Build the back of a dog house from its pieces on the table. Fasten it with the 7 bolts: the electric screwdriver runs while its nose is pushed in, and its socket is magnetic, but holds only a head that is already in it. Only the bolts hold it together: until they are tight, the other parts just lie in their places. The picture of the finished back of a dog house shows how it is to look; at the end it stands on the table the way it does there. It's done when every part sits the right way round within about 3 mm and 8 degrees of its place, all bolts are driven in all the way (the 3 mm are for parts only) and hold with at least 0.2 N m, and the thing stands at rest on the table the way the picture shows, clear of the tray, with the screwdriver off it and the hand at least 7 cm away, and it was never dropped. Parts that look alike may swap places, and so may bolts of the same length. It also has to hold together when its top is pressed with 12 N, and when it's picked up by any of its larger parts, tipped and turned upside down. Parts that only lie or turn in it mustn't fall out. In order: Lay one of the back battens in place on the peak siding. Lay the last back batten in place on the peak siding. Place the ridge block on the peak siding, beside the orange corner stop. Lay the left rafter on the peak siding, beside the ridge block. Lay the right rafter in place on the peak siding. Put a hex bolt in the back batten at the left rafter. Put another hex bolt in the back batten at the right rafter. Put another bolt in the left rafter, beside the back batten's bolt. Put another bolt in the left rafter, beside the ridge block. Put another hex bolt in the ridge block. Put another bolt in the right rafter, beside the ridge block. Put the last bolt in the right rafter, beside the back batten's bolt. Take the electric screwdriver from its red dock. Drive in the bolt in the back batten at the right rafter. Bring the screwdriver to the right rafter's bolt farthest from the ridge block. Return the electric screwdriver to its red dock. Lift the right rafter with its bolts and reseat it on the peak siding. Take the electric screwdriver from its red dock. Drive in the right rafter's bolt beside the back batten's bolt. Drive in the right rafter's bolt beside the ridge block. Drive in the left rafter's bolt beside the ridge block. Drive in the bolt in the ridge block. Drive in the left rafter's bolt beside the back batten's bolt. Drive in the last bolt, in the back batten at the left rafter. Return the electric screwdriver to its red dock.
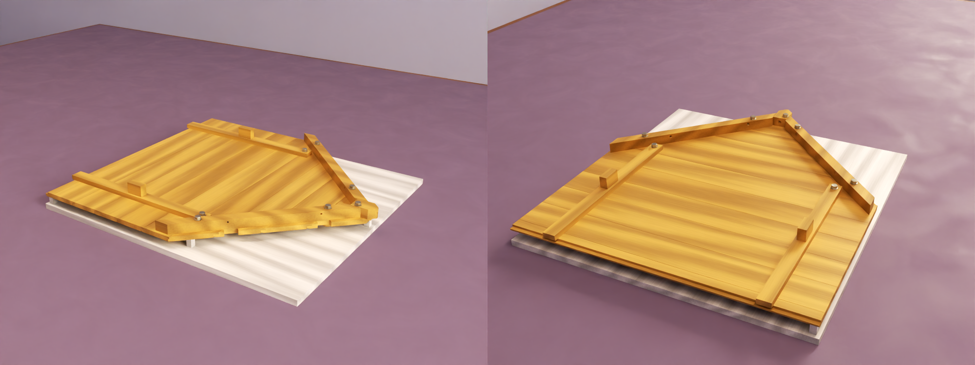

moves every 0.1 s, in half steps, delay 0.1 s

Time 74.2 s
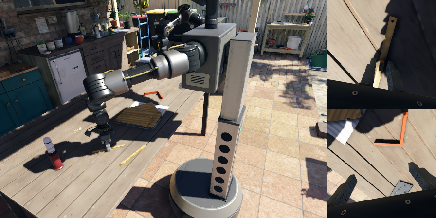C531 R492631618501600501446500584110e534536652 L413686462501600500468500595023e434575422

L500500500500500502477
hold
hold
hold
hold
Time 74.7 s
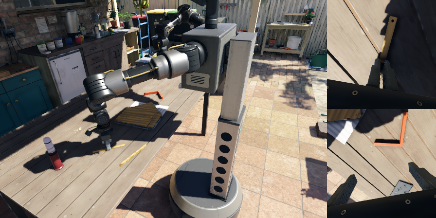C531 R492631618501600501446500584110e534536652 L413686462500600500468500595007e434575421

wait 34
L500490500
L500474500
L502454506500504500500
L504438516500514498500
L508440534500528498500
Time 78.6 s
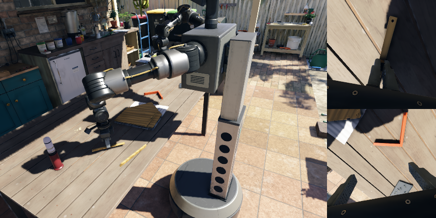C531 R491631618501600501446500584110e534536652 L413681462499600500469500595007e434572420

L511460558498546500500e482472540
L511482574498556500500
L509498580500560500500
L509504578500562500500
L511500576500562500500
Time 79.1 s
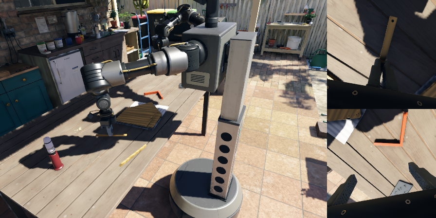C531 R492632618501600501446500584110e534535652 L415673477500600500509500600007e430567430

L513496576500560500500e483490572
L513496578502560500500
L513496580502560500500
L513498580500560500500
L511498580500562500500
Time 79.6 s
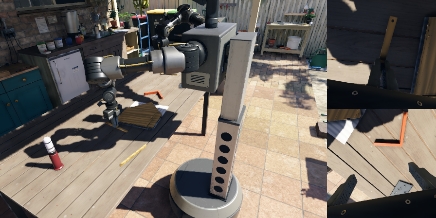C531 R492631618501600501446500584110e534536652 L419672497500600500560500580007e426566449

L509498580500562500500
L509498580502560502500
L513496582502560502500
L513496580500560500500e509486584
L509496578500560500500
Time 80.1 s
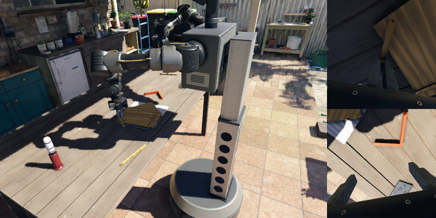C531 R492631618501600501446500584110e534536652 L422672518499600501594500535007e426565469

L509496578500560500500
L509496582500560500500
L509506576500558500500e523516572
L507514564500550500500
L506522544502536500500
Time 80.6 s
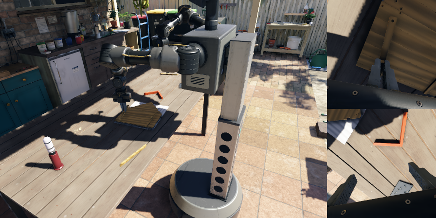C531 R492631618501600501446500584110e534536652 L424672539500600500598500482007e431564491

L504530520502518502500
L500522504502506502500
L500512498
L500502500500500500500
hold
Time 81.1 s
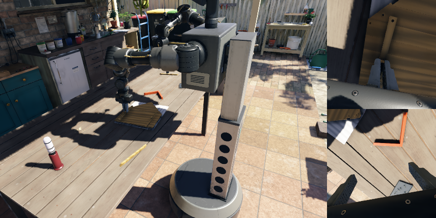C531 R492631618501600501446500584110e534536652 L425677545500600501594501465007e434569497

hold
hold
hold
hold
hold
